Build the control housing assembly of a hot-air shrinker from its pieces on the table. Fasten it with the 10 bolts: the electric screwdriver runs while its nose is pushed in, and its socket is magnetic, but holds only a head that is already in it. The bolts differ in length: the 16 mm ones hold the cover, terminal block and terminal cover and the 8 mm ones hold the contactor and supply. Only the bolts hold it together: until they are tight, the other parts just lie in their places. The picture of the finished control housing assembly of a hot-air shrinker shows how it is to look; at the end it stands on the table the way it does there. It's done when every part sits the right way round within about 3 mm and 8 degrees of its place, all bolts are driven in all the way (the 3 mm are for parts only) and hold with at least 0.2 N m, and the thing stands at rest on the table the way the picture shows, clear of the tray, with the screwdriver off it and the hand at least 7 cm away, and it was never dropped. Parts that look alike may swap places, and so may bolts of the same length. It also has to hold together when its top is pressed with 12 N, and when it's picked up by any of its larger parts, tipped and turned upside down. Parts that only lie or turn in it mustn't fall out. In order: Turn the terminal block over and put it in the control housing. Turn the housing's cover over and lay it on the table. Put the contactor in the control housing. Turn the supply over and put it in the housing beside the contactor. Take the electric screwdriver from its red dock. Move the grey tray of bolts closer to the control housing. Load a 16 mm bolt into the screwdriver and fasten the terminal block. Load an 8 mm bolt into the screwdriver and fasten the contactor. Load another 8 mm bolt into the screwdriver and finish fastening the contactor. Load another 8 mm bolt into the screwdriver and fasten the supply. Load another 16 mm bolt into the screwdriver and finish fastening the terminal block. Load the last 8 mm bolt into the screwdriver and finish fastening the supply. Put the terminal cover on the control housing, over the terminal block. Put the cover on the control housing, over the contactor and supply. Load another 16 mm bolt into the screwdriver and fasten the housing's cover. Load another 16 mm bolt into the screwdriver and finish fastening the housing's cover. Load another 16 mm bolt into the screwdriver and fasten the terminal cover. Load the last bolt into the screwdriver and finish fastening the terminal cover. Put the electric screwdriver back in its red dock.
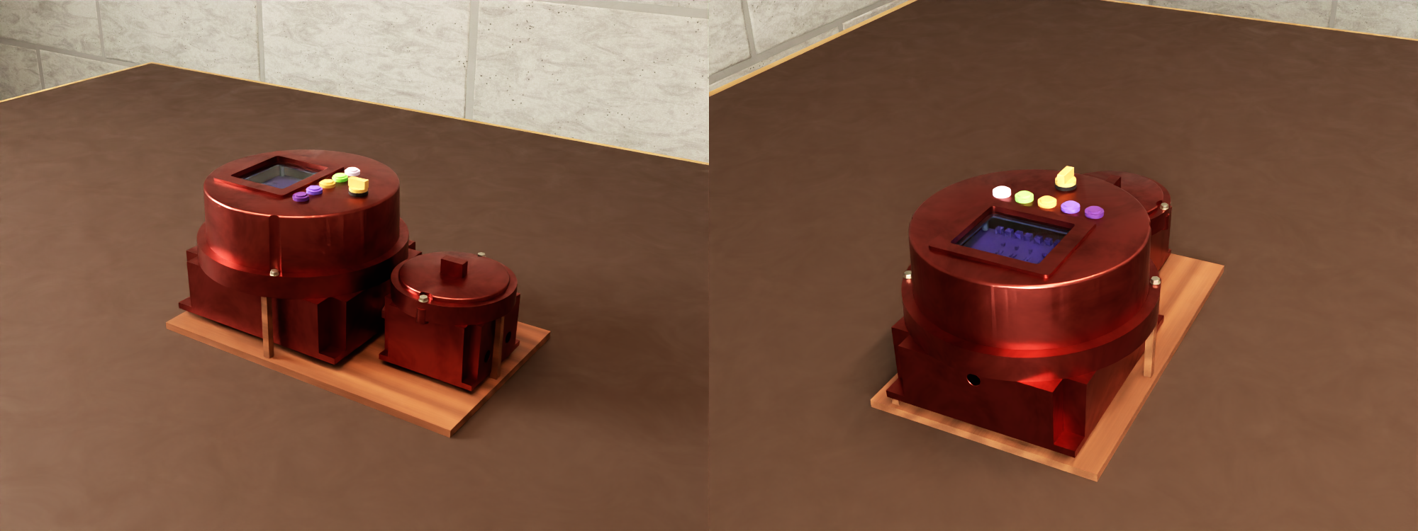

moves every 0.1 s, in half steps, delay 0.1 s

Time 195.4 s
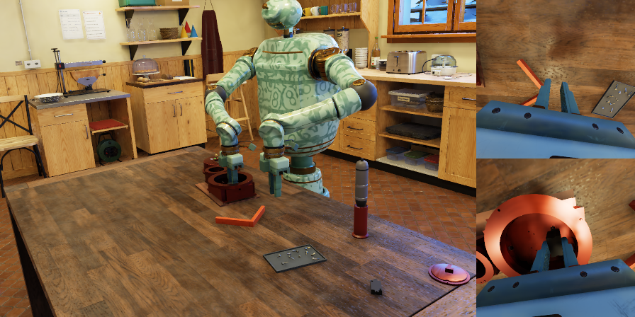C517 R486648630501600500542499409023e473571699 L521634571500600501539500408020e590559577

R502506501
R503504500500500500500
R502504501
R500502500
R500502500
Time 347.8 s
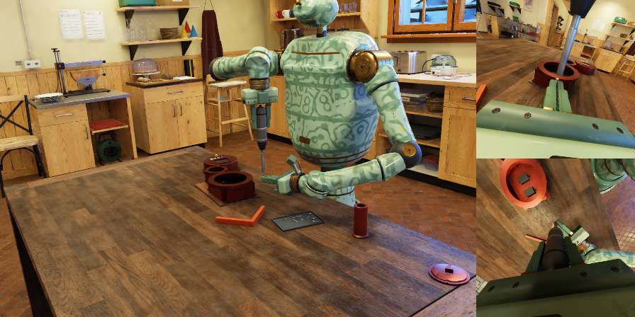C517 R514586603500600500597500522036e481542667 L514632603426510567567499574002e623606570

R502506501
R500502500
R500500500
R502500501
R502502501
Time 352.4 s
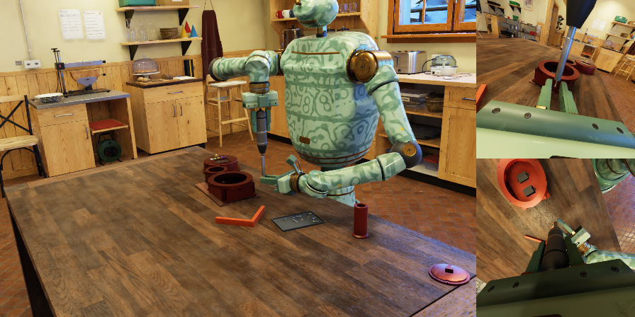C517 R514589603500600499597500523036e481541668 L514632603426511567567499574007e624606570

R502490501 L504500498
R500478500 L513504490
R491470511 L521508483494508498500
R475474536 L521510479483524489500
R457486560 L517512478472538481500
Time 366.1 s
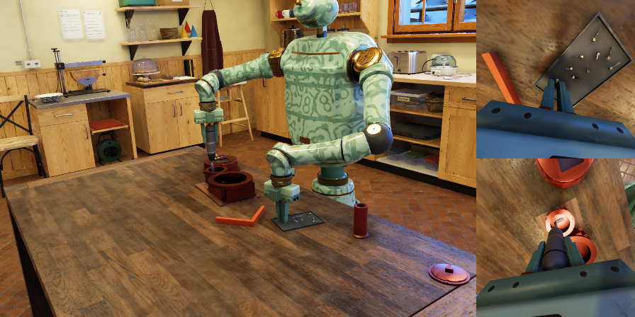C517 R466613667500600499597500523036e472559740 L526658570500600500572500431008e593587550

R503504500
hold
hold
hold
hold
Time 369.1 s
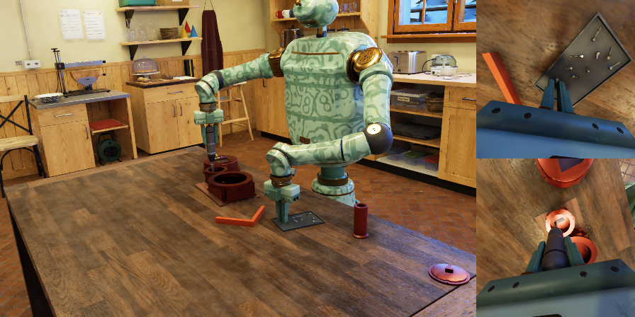C517 R466613667500600499597500523036e472560739 L526657570500600501572500431008e593587550

hold
hold
hold
hold
R502504501
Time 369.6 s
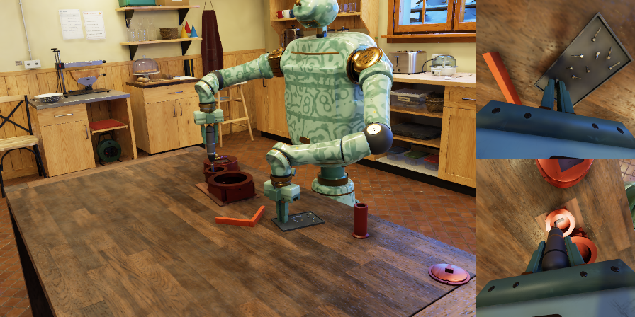C517 R466613667500600499597500523036e472560739 L526657570500600501572500431008e593587550

hold
hold
hold
hold
R502504501
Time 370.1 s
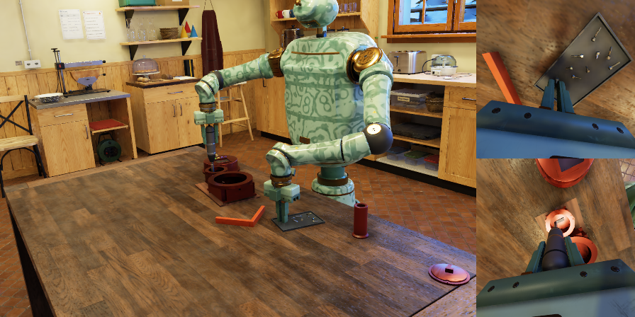C517 R466613667500600499597500523036e472560740 L526657570500600501572500431008e593587550

hold
hold
L500500500500500500493
hold
hold
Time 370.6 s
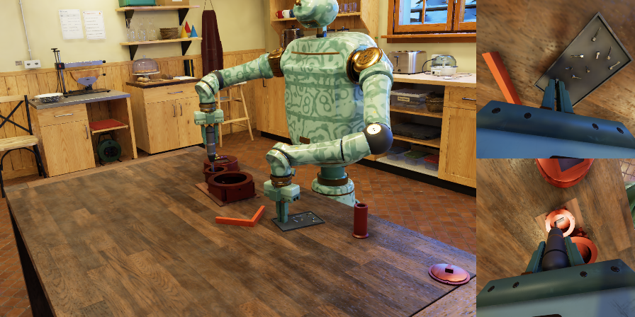C517 R466614667500600499597500523036e472560740 L526658570500600501572500431002e593587550

hold
R500504500
hold
R502504501
hold
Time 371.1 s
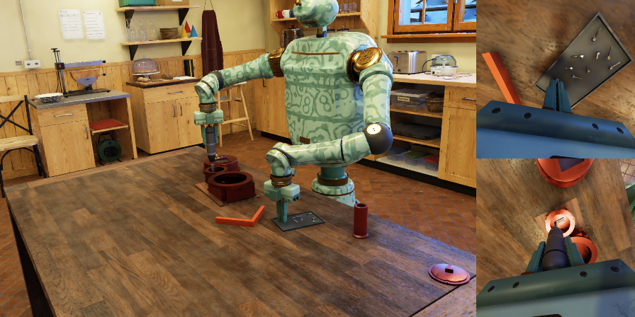C517 R466614667500600499597500523036e472560739 L526658570500600501572500431002e593587550

hold
hold
hold
hold
hold
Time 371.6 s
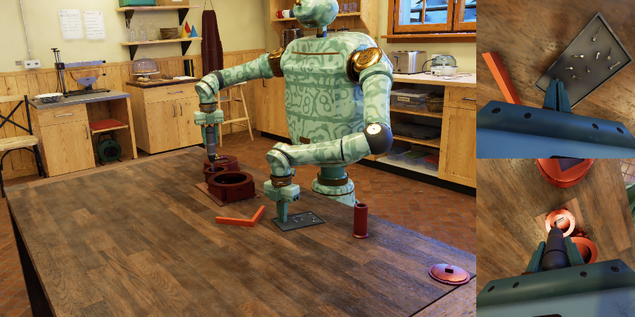C517 R466614667500600499597500523036e472560739 L526658570500600501572500431002e593587550

hold
hold
R500504500
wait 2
R502504501
hold
R500506503
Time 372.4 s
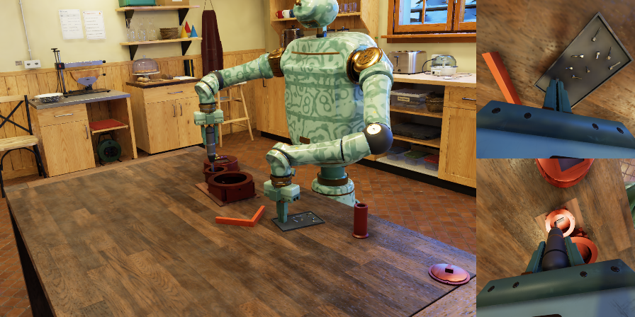C517 R466614667500600499597500523036e472560739 L526658570500600501572500431002e593587550

hold
R502504501
hold
hold
hold
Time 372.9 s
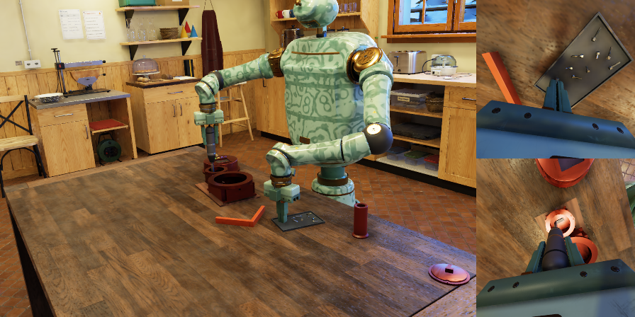C517 R466614667500600499597500523036e472560739 L526658570500600501572500431002e593587550

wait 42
R502502501 L502492501
R502496501 L502480501
R502488501 L501470506505492496500
R499482502 L499464514514480491500
R499464502 L497460528525468487500
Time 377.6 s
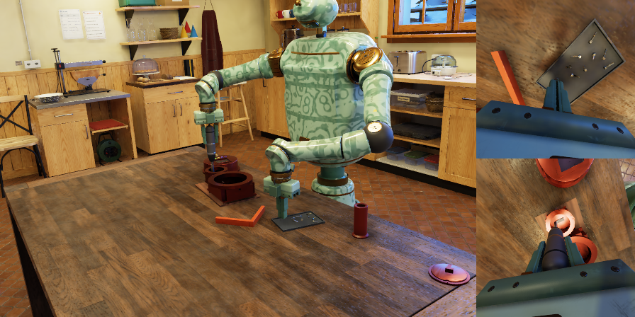C517 R466612667500600499597500523036e472559739 L526652571503600505577501436002e593585548

R502442501 L496460538535456481500
R509426492 L497462543540448480500
R517420478e487466475 L495464546543446483500
R534432456 L490466546545446487500
R548456434 L489468544547448491500e525514504
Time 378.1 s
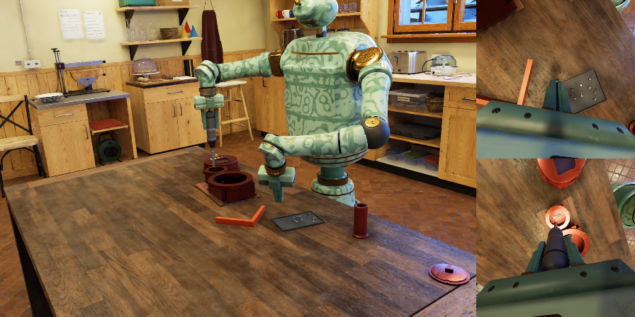C517 R470595662500600499597500523036e469550734 L524642583507590544598503479002e591582547

R559474419 L487472543548448496500
R564480413 L486474542547446501500
R566480414500500500500 L484476543546446505500
R564478416 L481478541547446511500
R563476417 L481482538545446517500
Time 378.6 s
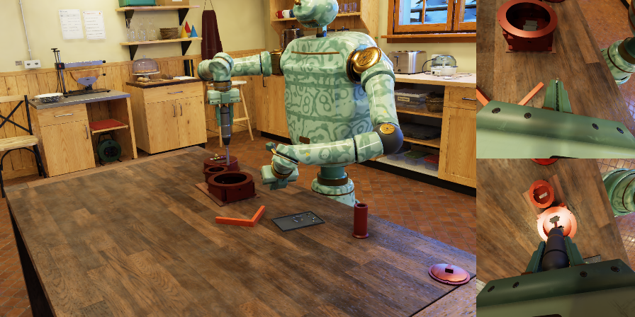C517 R484590642500600500597500523036e466546714 L520635593480566572597502524002e600587549

R562478419e515486405 L479486537543446520500
R564480420 L482488534540448523500
R565478419 L484490528536450525500
R564476416 L487492520530458520500
R564476416 L490494513519470515500
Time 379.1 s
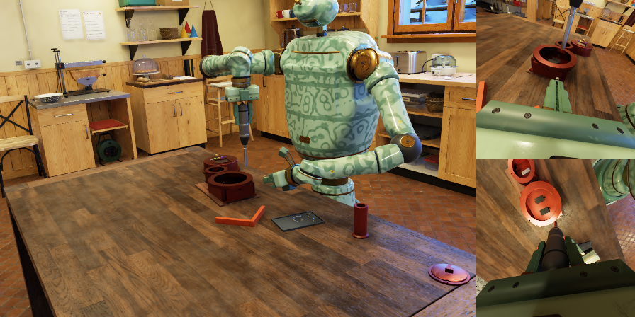C517 R501585620500600501597500523036e471540688 L515632601437530571575501566002e619598559

R557480423e543486417 L494498508511484509500
R549484432 L499498504505494504500
R535494454
R516504479
R504512498 L500500503
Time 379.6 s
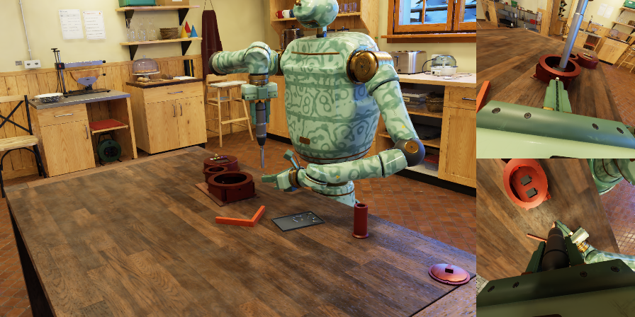C517 R514583603500600500597500523036e482536667 L514631602428522566567499574002e624603565

R499510502
R499508502
R500506500
R500504503
hold
